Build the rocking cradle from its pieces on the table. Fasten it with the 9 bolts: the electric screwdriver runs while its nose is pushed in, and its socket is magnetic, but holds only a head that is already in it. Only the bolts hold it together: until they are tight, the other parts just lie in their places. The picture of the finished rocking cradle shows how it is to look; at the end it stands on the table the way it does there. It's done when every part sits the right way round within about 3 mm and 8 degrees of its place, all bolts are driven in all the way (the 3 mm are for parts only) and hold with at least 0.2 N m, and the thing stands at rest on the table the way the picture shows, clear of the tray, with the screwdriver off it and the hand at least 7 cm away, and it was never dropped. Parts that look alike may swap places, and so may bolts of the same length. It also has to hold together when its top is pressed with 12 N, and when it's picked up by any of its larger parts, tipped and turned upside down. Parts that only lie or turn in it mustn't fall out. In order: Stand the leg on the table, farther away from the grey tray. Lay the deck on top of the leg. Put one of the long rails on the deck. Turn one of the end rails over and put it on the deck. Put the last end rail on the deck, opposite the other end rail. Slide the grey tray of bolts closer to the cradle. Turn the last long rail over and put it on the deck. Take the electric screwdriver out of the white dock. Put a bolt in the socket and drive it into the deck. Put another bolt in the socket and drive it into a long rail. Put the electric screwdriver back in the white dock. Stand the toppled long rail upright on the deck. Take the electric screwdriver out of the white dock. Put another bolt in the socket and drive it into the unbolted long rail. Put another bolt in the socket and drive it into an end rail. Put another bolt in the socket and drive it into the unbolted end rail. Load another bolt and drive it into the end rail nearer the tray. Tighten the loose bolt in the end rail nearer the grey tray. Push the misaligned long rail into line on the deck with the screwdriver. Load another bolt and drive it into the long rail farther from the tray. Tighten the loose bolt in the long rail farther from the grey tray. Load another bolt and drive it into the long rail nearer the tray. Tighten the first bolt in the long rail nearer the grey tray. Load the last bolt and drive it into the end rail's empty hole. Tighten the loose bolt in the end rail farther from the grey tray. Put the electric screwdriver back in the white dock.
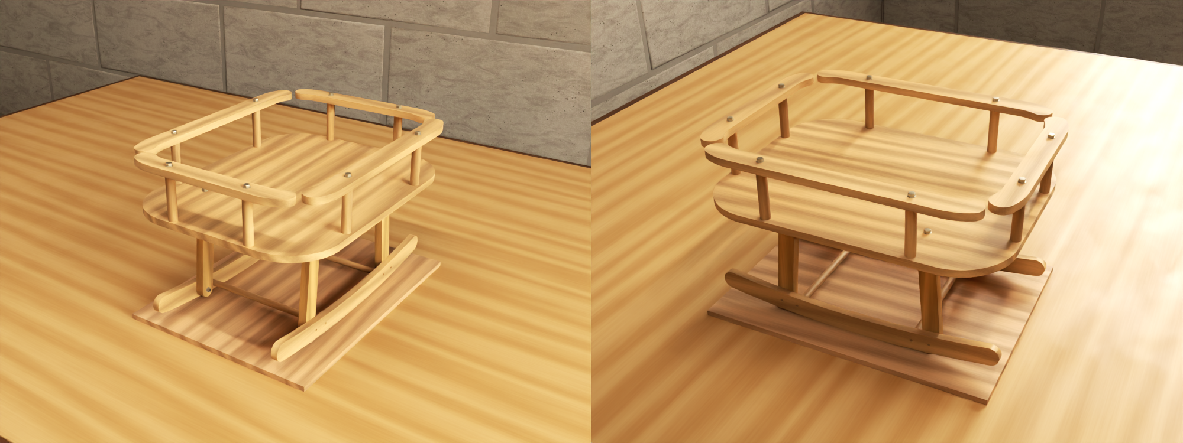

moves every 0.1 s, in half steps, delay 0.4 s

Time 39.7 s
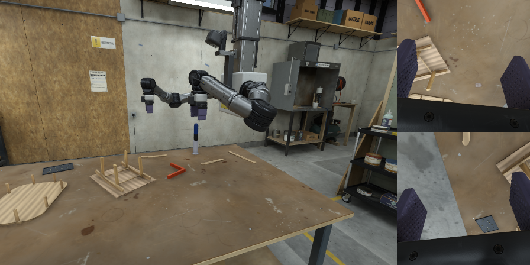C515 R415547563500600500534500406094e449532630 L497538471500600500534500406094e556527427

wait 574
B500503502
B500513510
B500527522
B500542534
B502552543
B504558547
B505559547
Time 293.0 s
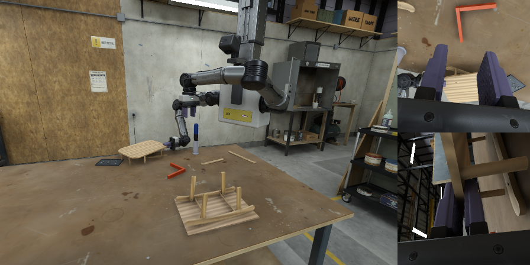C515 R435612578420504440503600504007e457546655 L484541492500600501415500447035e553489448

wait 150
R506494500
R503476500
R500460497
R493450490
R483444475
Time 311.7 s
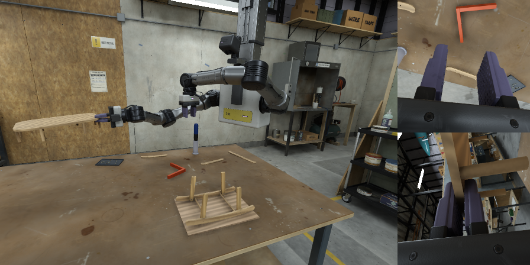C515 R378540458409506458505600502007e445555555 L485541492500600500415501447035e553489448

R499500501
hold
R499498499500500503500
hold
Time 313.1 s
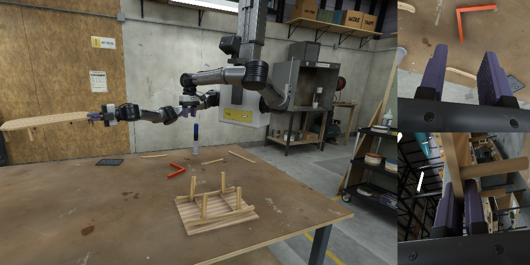C515 R375537452409506460506600503007e449549544 L485541492500600501415501447035e554489448

R483496529498504504500 B502503509
R480496532498504504500 B502503510
R482496536498504504500 B501503511
R480498543500506503500 B501503512
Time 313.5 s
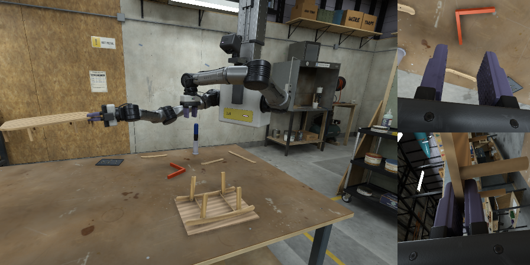C515 R375538452409506459505600503007e447549545 L487541490500600501416501445035e556489447

R477498546500506503500 B502503513
R474496546498506504500 B502503514
R474496548498506504500 B502503514
R475500553500506503500 B503504515
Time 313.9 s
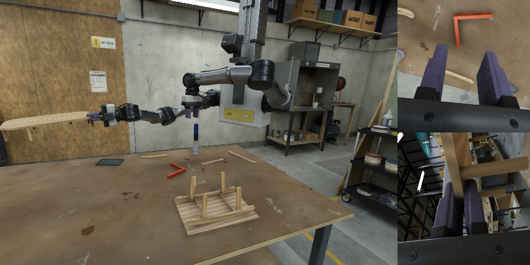C515 R375537451409506460505600503007e446550545 L489541486500600501418501443035e560489445

R472498558500506503500 B503504516
R469496558498506504500 B503504518
R468498562498508504500 B503505519
R469498567498508504500 B503505519
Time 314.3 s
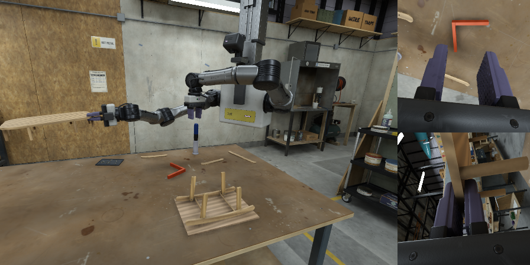C515 R375537452409506460505600503007e443552546 L493541481500600501420501440035e565489443

R469498567500508503500e478498553 B503505519
R465496571501508504500 B504505520
R464494574500510506500 B504505521
R464498574498510504500 B504505522
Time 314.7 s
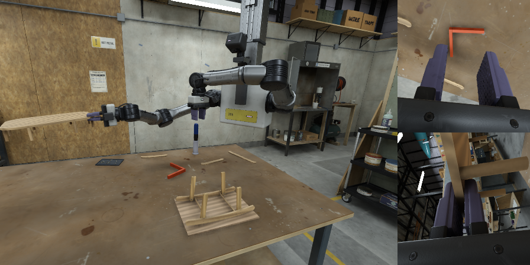C515 R375537452409506459505600503007e441554546 L497541476500600501423501436035e572489440

R467500576500510503500 B504505522
R464498579500508503500 B504505522
R461496582498508504500 B505505523
R461498582498510504500 B505505524
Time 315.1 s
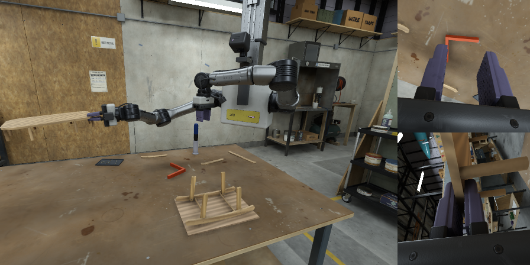C515 R375537453408506460505600503007e438554547 L503541468500600501427500431035e579489438

R463496583498512504500 B505506524
R464498585500510503500 B505506524
R462498586501510504500 B506505525
R460496589500510506500 B506505525
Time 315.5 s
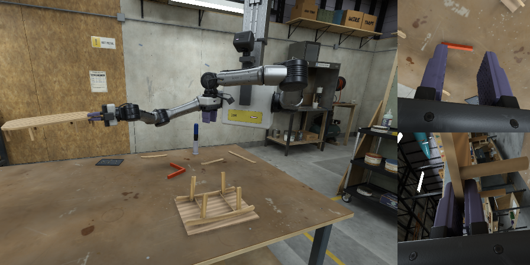C515 R375537453409506460506600503007e435554548 L509541461500600501432501427035e588489435

R460496589498510504500 B505506525
R464500590500510503500 B506505525
R465500589500512503500 B506505525
R460494589498512504500e488456573 B506505525
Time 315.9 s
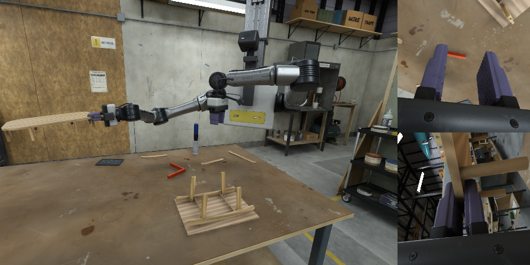C515 R375538453409506460506600503007e433552549 L518541453500600501437501422035e598489433

R464496590498510504500 B506505525
R464498590501510504500 B506505526
R465498589501510504500 B507505526
R465496586498510504500 B507504525
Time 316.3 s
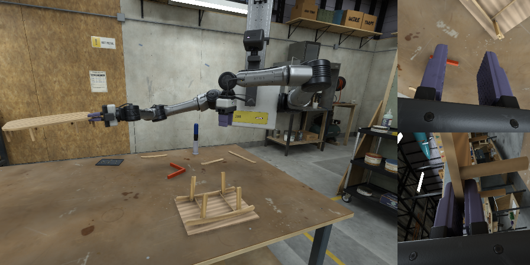C515 R375537454408506460505600503007e431547551 L527541445500600501444501417035e608489432

R462496586498510504500 B506504524
R464496588501510504500 B506504524
R468498586501510504500 B506504525
R468496584500510503500 B506504525
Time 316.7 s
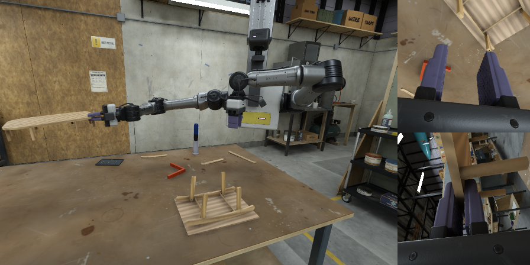C515 R375538454408506460505600503007e430534552 L535541439500600501450501414035e617489431

R467496582500510503500 B507504524
R467496582498510504500 B507503523
R468498581498510504500 B506503522
R470498579501510504500 B506503522
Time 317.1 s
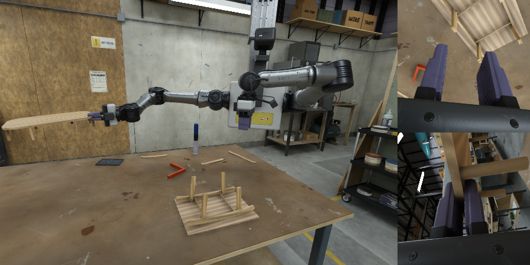C515 R375537454409506460505600503007e430517550 L545541432500600501457501410035e626489431

R473498580501510504500 B506503521
R473496574500510503500e519454523 B506503521
R473496571498510504500 B506503520
R474498570498508504500 B505502520
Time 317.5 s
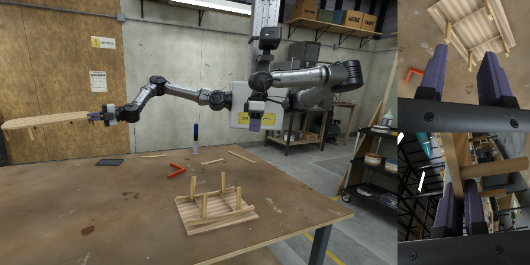C515 R375537453409506460505600502007e434502544 L552541426500600501463501407035e635489431

R477496567500508503500 B505502519
R476496566501508504500 B505502518
R476498560500508506500 B505502517
R479498557498506504500 B505502517
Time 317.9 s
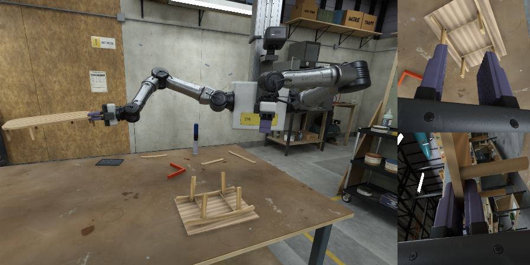C515 R375537454408506461505600503007e438492538 L561541422500600501470501405035e642489432

R481498556500506503500 B504501516
R481496553500506503500 B504501515
R480496549500508503500 B504501514
R484496545 B504501513
